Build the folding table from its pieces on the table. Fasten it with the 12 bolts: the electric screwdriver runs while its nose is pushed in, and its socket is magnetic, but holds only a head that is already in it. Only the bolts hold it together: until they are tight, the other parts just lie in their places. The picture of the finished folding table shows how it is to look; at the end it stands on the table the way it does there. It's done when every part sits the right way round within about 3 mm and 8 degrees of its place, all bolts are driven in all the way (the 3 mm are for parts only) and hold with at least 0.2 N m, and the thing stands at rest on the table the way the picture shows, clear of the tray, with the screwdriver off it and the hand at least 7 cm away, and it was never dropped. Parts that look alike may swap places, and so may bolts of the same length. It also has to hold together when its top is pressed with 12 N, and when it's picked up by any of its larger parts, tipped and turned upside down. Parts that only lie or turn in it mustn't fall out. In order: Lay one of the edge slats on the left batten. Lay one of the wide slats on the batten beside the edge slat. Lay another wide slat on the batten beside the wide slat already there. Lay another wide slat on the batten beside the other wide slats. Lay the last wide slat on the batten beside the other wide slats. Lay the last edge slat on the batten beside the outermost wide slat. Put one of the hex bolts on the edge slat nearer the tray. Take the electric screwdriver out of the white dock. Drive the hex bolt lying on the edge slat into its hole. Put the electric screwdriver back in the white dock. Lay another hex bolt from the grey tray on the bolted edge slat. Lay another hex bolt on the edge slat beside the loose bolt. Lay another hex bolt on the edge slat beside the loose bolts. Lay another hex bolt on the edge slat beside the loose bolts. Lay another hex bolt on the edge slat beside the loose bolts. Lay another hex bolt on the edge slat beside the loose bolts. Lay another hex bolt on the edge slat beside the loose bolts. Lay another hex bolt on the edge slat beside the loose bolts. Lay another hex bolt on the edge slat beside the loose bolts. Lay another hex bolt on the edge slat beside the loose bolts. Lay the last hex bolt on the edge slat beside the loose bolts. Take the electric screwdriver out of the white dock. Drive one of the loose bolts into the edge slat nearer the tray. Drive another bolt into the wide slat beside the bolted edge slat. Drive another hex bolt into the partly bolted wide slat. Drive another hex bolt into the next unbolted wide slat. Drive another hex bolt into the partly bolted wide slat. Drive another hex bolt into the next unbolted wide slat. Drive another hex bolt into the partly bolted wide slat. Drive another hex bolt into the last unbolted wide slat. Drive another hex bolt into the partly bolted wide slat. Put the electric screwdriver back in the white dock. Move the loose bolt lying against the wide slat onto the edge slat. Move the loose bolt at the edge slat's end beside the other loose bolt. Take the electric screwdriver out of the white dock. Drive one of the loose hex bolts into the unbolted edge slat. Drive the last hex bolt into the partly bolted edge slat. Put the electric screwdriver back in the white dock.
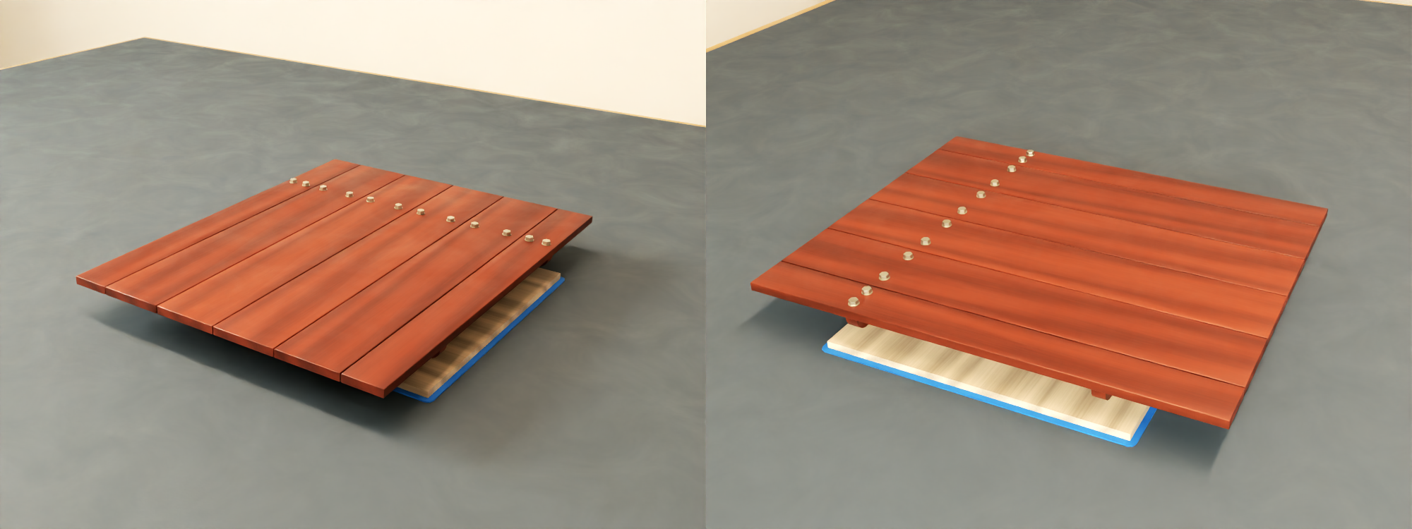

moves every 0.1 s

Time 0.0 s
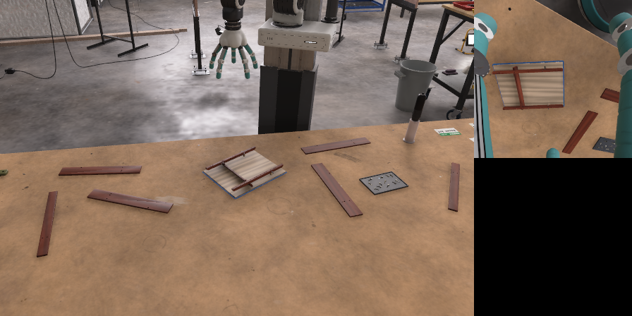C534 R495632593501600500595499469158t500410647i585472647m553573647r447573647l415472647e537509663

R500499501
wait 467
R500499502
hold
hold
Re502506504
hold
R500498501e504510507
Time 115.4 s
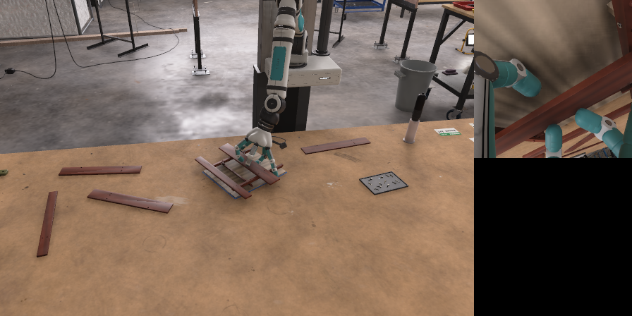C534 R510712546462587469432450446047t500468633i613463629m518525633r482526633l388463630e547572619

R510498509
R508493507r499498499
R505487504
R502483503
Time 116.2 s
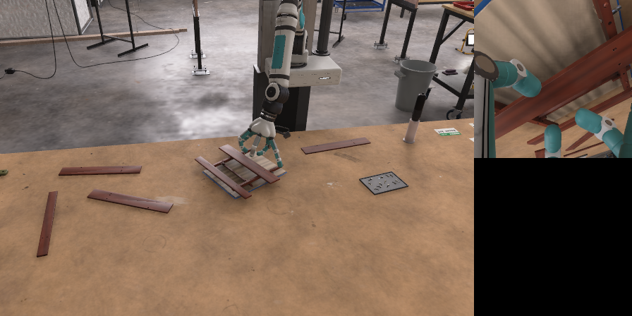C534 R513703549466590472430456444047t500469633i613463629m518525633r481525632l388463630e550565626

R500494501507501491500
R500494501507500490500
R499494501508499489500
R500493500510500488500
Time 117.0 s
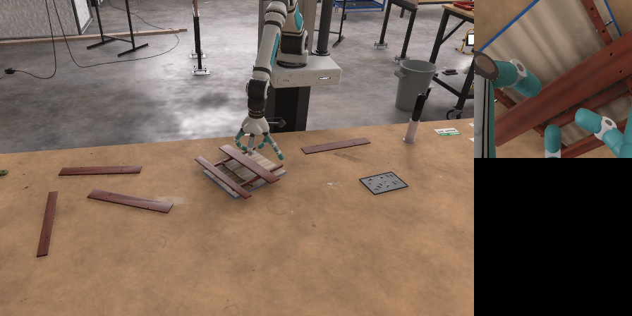C534 R514698549497600497422496438047t500469633i613463629m518525633r481525632l388463630e543568624

R500497501504500495500
R500498501502500498500
hold
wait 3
Rt500498502m501502502r499502502
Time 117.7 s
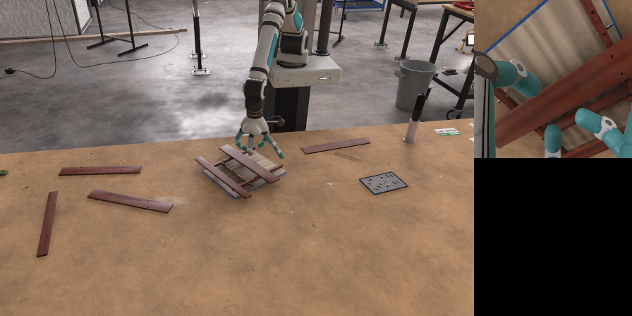C534 R514697549501600500422500438047t500468633i613463629m518525633r481525632l388463630e542570623

Rt500486511m509512511r492512511
Rt500468515m521529516r479529516
Rt500456511m529540511r471540511
Rt500459503m525534502r475534503
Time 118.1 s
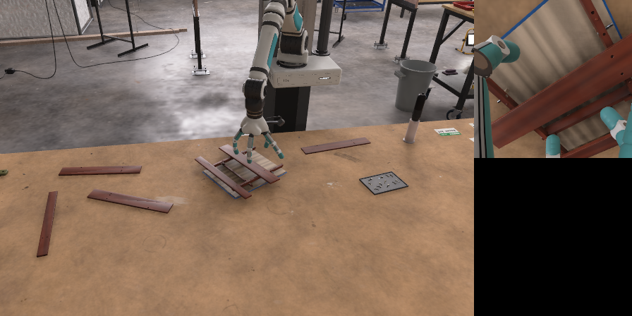C534 R514698549500600500422500438129t500429649i613463629m543560649r457560649l388463630e542570623

Rt500473499r485520498
Rt500488498m506508498
Rt500496499
hold
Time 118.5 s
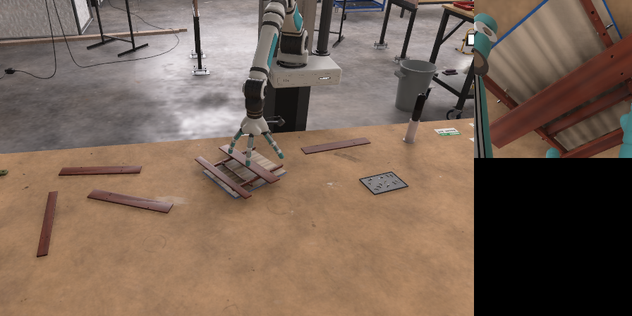C534 R514698549500600500422500438158t500410647i613463629m553573647r447572647l388463630e542570623

Rt500501500
R499499500t500506500m498497500r502497500
R498498498m497496500r503496500
R497498498499500500500t500507500m496494500r504494500
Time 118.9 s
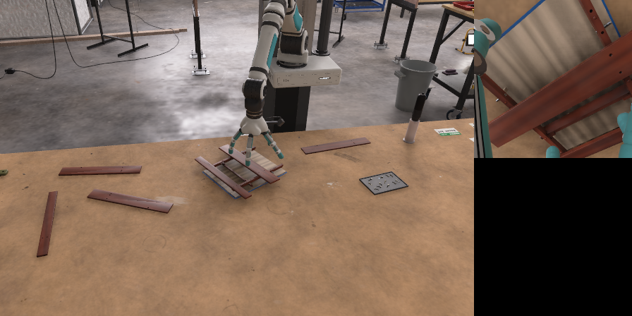C534 R514697548500600500422500438154t500416647i613463629m550569647r450569647l388463630e541570623

Rt500508500m495493500r505493500
Rt500502500m498497500r502497500
Rt500500499m498497499r502498499
Rt500500499r501498499
Rt500503500m499498500
Rt500502501m498498501r501498501
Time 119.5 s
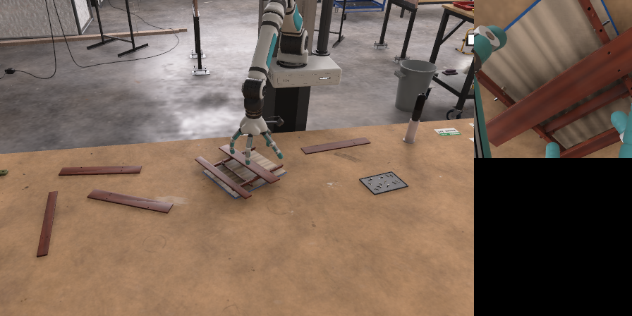C534 R514697548500600499422500438139t500422647i613463629m545562647r455562646l388463630e541570623

Rt500506501i496501504m496494501r504495501l502501502
Rt500507501i494502505m495494501r505494501l506502505
Rt500507501i494502505m496494501r504495501l507503506
Rt500506500i494502505m496495500r503495500l506502505
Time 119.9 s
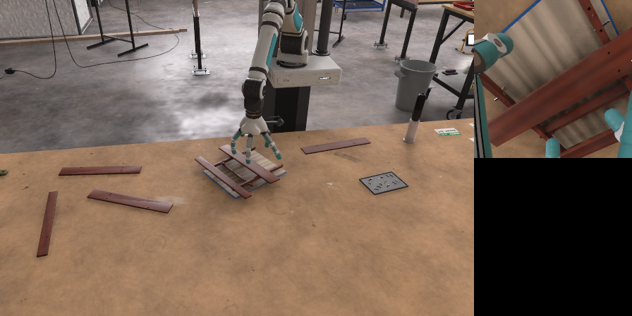C534 R514697548500600499422500438123t500430648i607465634m540556648r459556648l394465635e541570623

Rt500505500i494502505m497496500r503496500l506502505
Rt500504500i494502505m497496500r503496500l506502505
Rt500505500i494502504m497495500r504496500l506502504
Rt500504499i495502503m497496499r503496499l502501502
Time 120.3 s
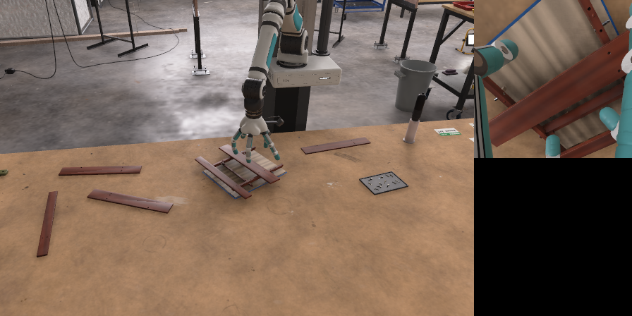C534 R514697548500600499422500438110t500436648i600468640m537550648r463551648l401468640e541570623

Rt500505499i496501502m497495499r503495499l501500501
Rt500506499i495502503m497495499r504495499l503501502
Rt500497500i515495488m500500499r500500499l487496489
Rt500498500m499500500r501499500
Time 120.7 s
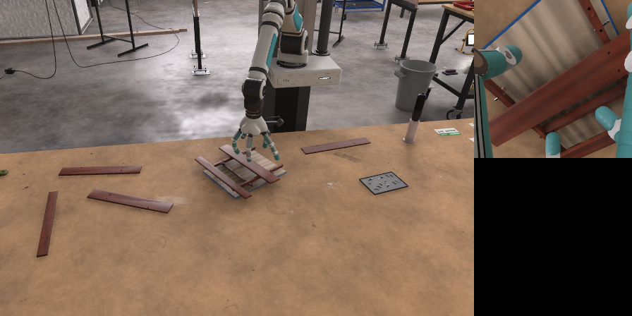C534 R514697548500600499422500438103t500438647i604466637m534547646r466547646l397467638e541570623

Rt500502500
Rt500508499m497496500r503496500
Rt500510500r503496500
Rt500505500m497496500r503496500
